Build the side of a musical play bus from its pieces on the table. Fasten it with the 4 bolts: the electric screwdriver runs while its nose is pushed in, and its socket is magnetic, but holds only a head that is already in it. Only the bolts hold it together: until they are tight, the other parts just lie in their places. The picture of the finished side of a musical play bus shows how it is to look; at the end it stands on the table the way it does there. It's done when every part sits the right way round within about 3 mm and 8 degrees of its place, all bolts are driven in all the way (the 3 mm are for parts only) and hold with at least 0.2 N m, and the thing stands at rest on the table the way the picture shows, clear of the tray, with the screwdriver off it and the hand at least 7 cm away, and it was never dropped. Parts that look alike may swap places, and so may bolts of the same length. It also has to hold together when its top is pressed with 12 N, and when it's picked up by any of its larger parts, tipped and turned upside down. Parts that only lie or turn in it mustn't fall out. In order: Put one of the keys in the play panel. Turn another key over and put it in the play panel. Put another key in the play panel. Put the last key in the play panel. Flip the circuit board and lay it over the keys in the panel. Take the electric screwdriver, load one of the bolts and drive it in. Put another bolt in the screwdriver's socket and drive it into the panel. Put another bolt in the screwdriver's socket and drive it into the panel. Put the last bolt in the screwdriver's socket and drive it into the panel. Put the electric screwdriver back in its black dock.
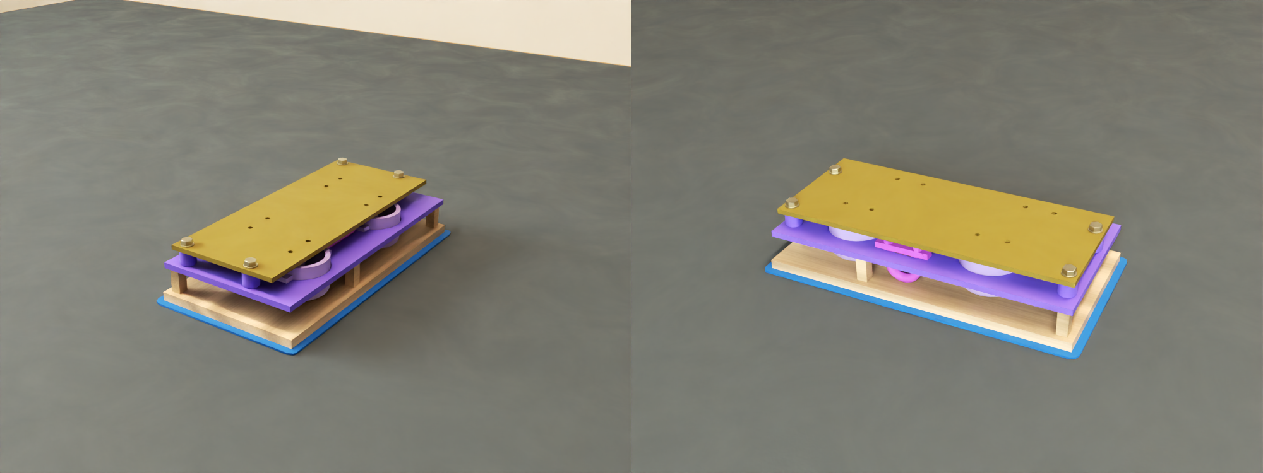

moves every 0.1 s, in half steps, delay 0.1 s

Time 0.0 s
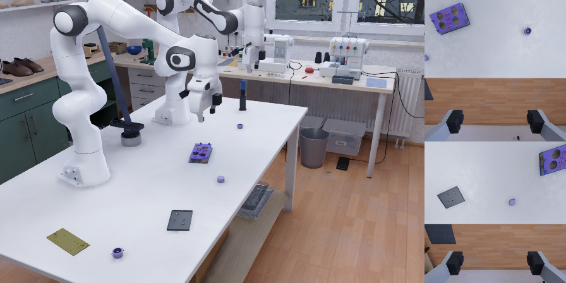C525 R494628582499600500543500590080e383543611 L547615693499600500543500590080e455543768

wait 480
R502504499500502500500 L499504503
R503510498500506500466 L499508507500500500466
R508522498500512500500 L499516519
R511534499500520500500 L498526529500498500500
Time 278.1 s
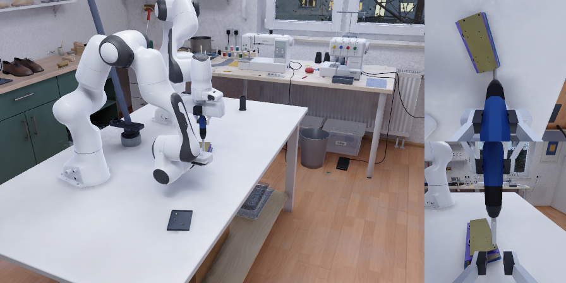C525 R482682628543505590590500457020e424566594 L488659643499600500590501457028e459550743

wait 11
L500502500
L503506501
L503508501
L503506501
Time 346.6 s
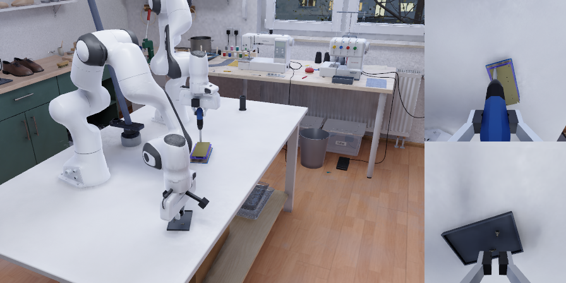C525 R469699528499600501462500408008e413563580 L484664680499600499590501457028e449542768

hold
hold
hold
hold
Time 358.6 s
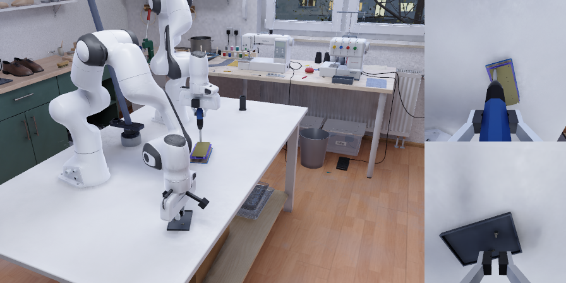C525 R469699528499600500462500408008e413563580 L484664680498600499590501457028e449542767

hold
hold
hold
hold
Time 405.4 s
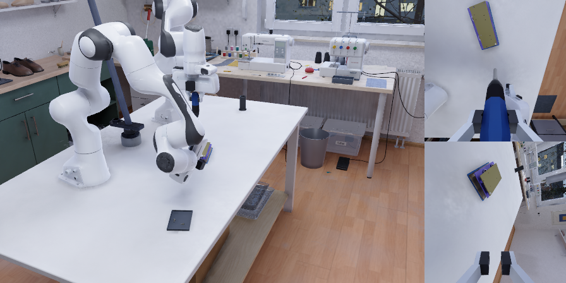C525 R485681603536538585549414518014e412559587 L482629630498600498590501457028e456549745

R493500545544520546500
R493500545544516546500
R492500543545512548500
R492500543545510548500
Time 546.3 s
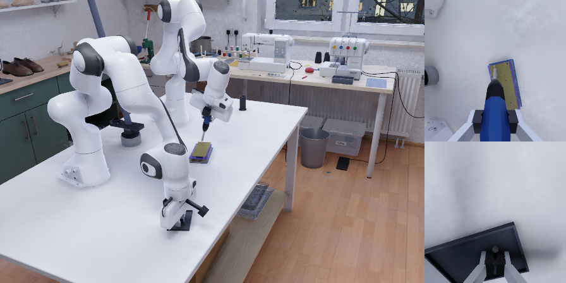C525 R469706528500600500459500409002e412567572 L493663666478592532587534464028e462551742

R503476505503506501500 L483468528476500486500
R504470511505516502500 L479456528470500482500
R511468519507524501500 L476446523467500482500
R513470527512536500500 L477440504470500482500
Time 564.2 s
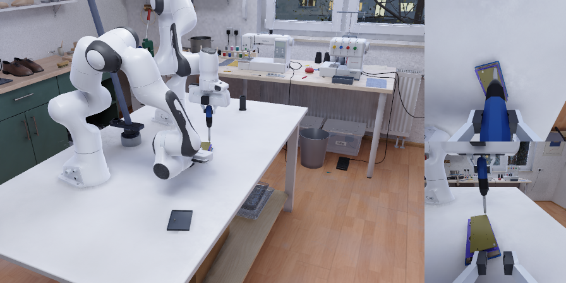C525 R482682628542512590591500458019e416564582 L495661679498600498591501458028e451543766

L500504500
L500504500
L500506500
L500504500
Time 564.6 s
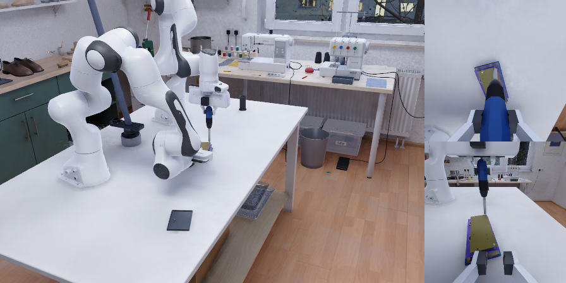C525 R482682628542512590591500458019e416564582 L495662679498600498591501458028e452543765

L500502500
hold
hold
hold
hold
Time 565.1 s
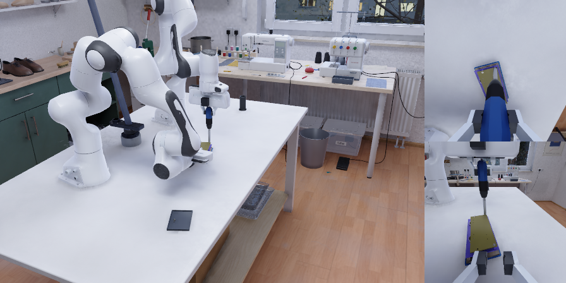C525 R482682628542512590591500458019e416564582 L495662679498600498591501457028e452543765

hold
hold
hold
hold
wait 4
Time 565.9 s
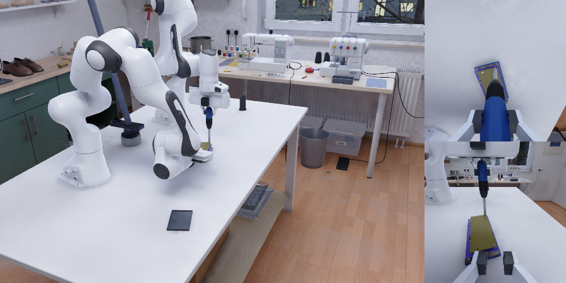C525 R482682628542512590591500458019e416564582 L495662679498600498591501458028e452543765

hold
hold
hold
hold
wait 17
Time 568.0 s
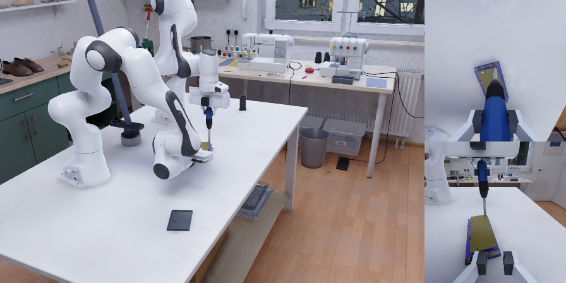C525 R482682628542512590591500458019e416564582 L495662679498600498591501457028e452543765

hold
hold
hold
hold
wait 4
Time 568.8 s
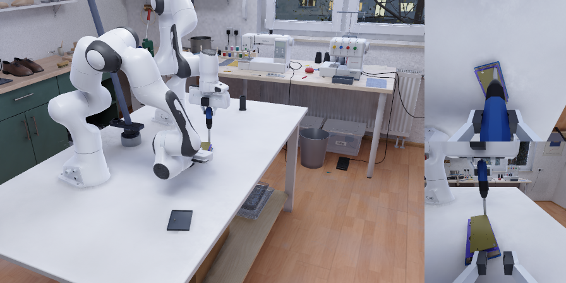C525 R482682628542512590591500458019e416564582 L495662679498600498591501458028e452543765

hold
hold
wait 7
R499500498 L500502500
R496500493 L500504500
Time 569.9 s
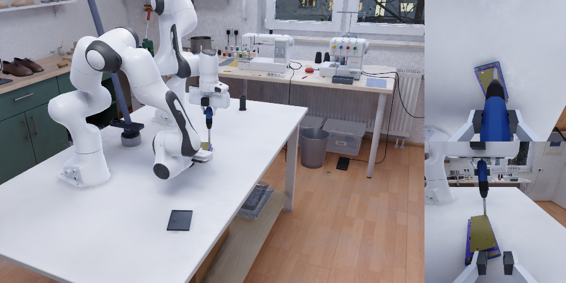C525 R482682628542512590591500458019e416564582 L495662679498600498591501458028e452543765

R494498481498500501500 L500508500
R493498467494500501500 L500510500
R495496450488500502497
R497496433478498505509 L501508502
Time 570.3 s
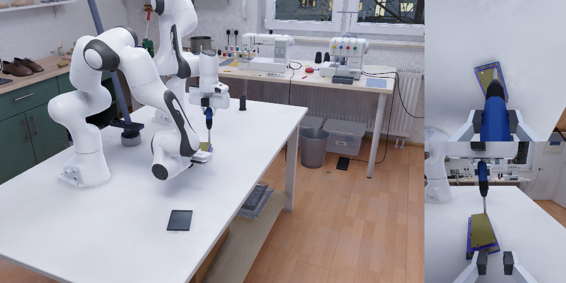C525 R481682624542514590591500458019e415563582 L495663679498600498591501458028e452543765

R502496417469498506500 L501508502499500498500
R505498406460496506497
R506502399452494508500
R504504392449492510500
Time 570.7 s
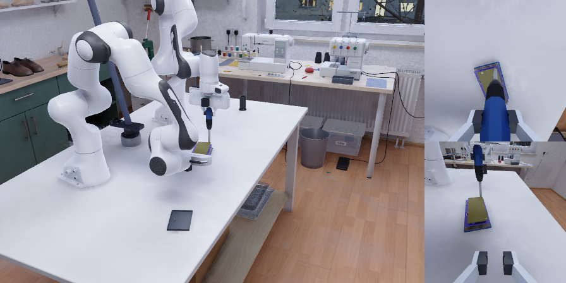C525 R481681608540533585591495460018e409558585 L495663679498600498591501458028e452543764

R502508392449492510497 L500508500
R496512390449492512500
R493516392451492511497
R488518392451490511500
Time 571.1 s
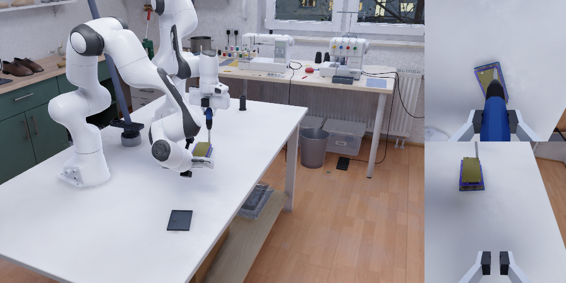C525 R480683585531564570594489468010e405554588 L495663679498600498591501458028e452543764

R481522392452490513504
R477524392453490515500
R471528395453490515500
R469530398453488515500
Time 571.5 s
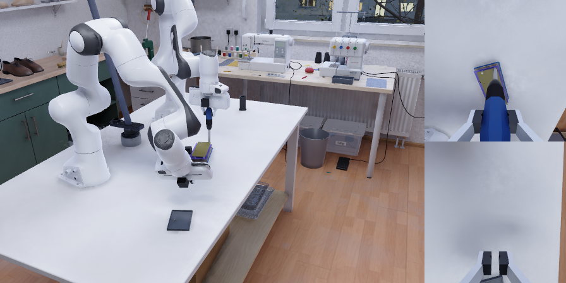C525 R477687562520586547597488479009e406555588 L495663679498600498591501458028e452543764

R465534403454488516500
R464534406459488516500
R465532416462490514500
R468528431468492513500 L500508500
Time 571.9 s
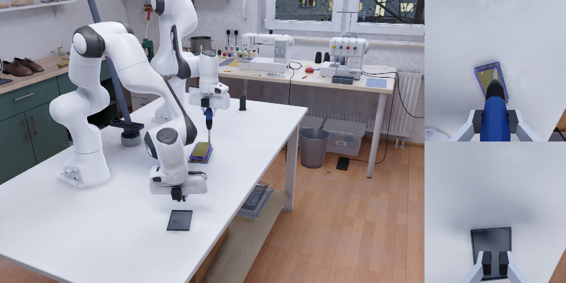C525 R469693541507598519599494491009e409558586 L495664679498600498591501458028e452543764

R477522451477494508500
R484516468485496506500
R491510484490498503500 L501506502
R496504493
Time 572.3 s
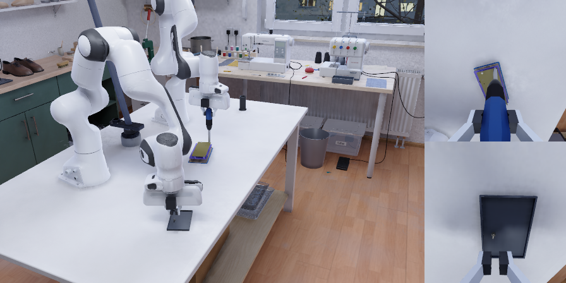C525 R464698530500600503600500496009e413561585 L495664679498600498591501458028e452543764

R499502498
hold
L498508501
hold
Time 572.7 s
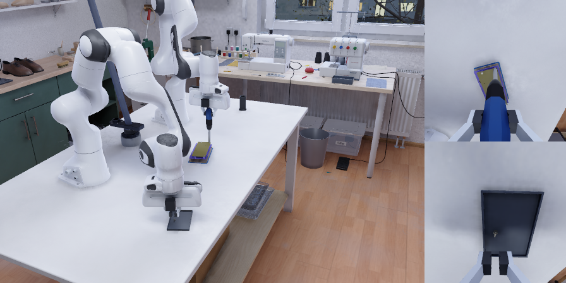C525 R464698529500600501600500496009e414561585 L495664679498600498591501458028e452543764

hold
hold
hold
hold
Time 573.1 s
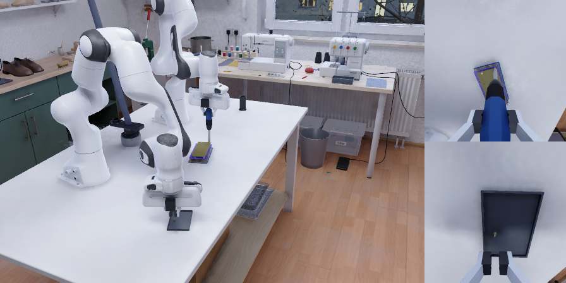C525 R464698529500600501600500496009e414561585 L495664679498600498591501458028e452543764

hold
L500508500
hold
hold
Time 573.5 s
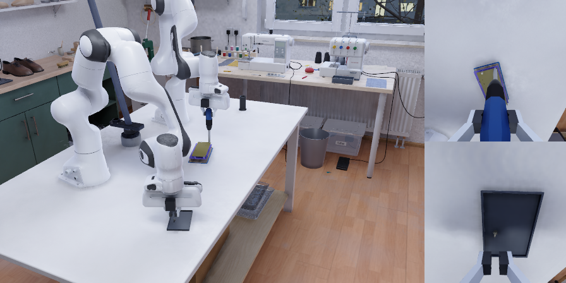C525 R464698529500600501600500496009e414561585 L495664679498600498591501458028e452543764

hold
hold
hold
L501506502
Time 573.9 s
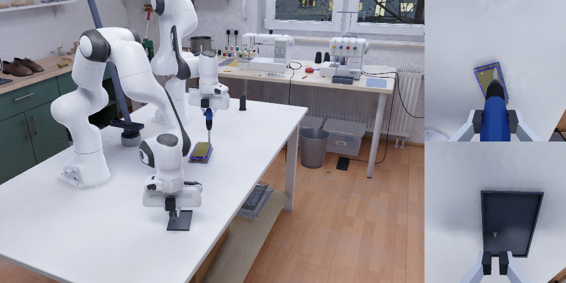C525 R464698529500600501600500496009e414561585 L495664679498600498591501458028e452543764

hold
hold
hold
hold
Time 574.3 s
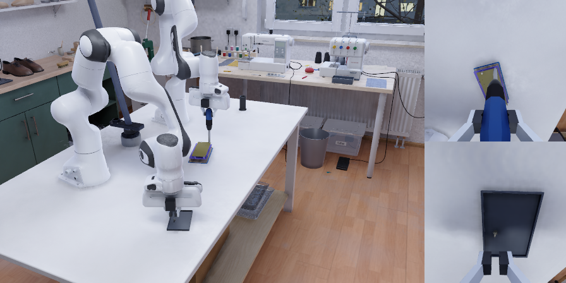C525 R464698529500600501600500496009e414561585 L495664679498600498591501458028e452543764

hold
hold
hold
hold
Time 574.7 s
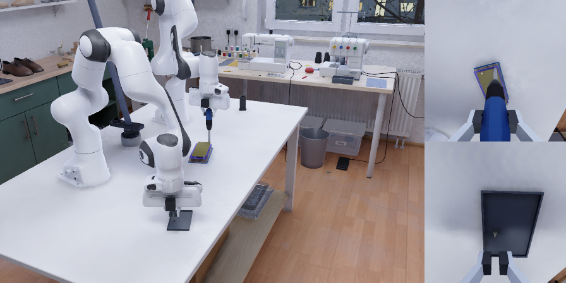C525 R464698529500600501600500496009e414561585 L495664679498600498591501457028e452543764

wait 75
R500502500
R500510500 L500504500
R500518500 L503502496503500501500
R500526500 L506500490509500504500
R502526499 L509502484513500507500
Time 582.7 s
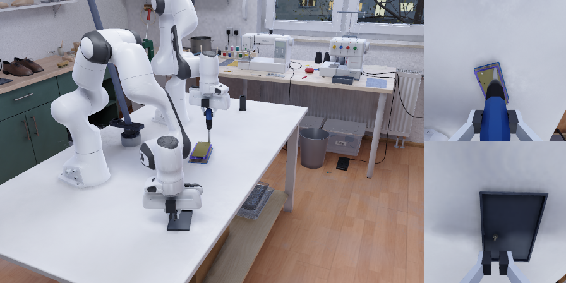C525 R464701529500600501600500496009e415562584 L495664678497600500590503458028e453543764

R499522498 L513504479516500509500
R499512498 L516504475520500512500
R500506500 L515506473520500512500
R501506502 L515508473520500512500
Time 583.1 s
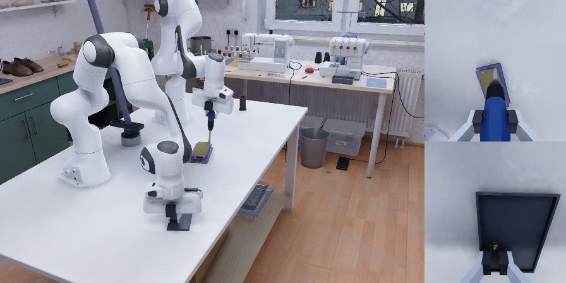C525 R464705529500600501600500496009e417565582 L498664674489598514590515459028e457545756

L513510474520500512500
R500504500 L513510474520500512500
L513512474519500510500
R500502500 L513510474517500511500
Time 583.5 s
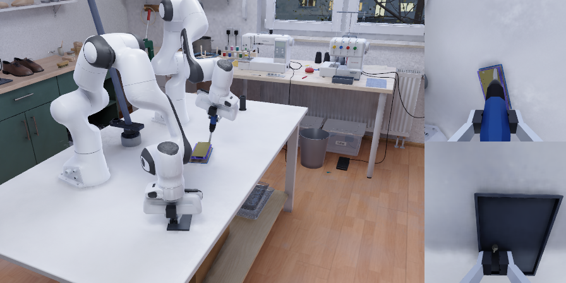C525 R464706529500600501600500496009e418566582 L501665668481594529588529462028e464550744

L511506478512500509500e514526460
L507500484505500504500
L503490489
L502484495496498497500
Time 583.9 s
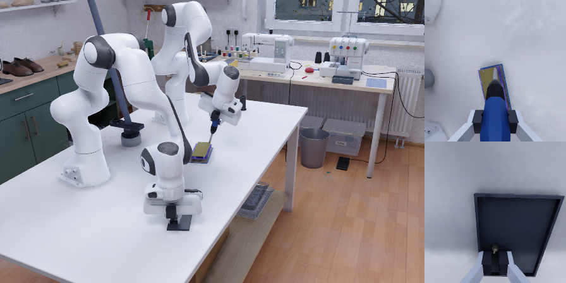C525 R464706529500600501600500496009e418566582 L503666664477590537586537465028e467556736

L501482497
L502486499497500499500
L502492499
hold
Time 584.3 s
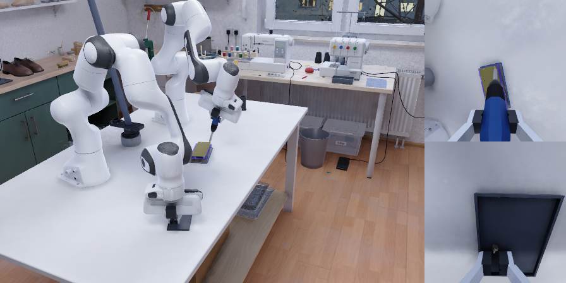C525 R464706529500600501600500496009e418566582 L503664664478591535587535464028e467554737

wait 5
R500500500500500500497
hold
hold
hold
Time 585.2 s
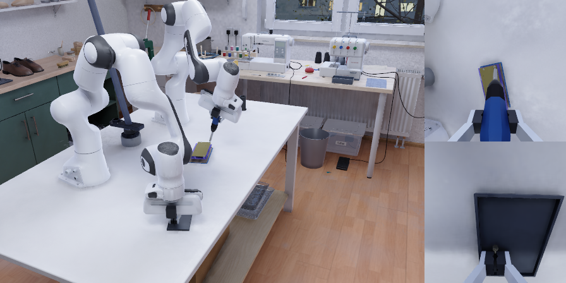C525 R464706529500600501600500496002e418566582 L503663664478591535587535464028e467554737

hold
hold
hold
R500502500
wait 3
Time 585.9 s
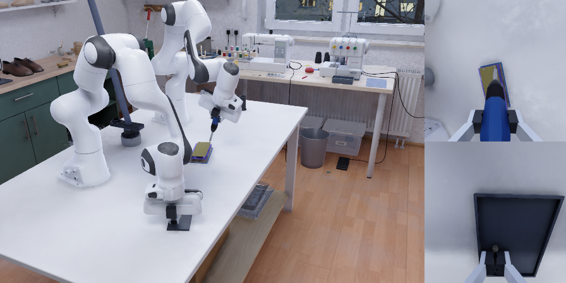C525 R464706529500600501600500496002e418566582 L503663664478591535587535464028e467554737

R500502500
hold
hold
R500502500
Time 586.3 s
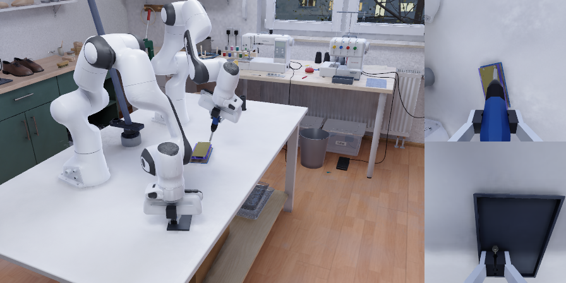C525 R464706529500600501600500496002e418566582 L503663664478591535587535464028e467554737

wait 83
R500500500 L497496504496500497500
R500496500 L494490510493500495500
R501488502 L489482517486500492500
R502480503 L486474524478500489500
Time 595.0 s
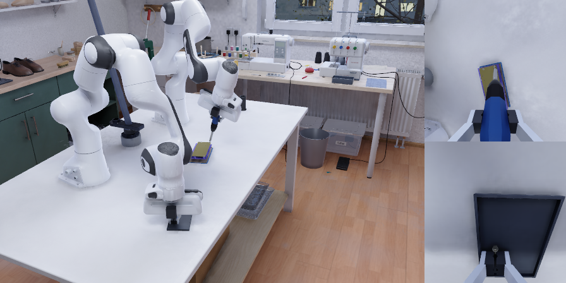C525 R464706529500600501600500496002e418566582 L502663665479592533587533463028e465553740

R507472512505502497500 L481460527471500484500
R512466525511504496500 L476448527467500482500
R521460541517506493500 L474444515470500482500
R528460560523506492500 L474446498473500485500
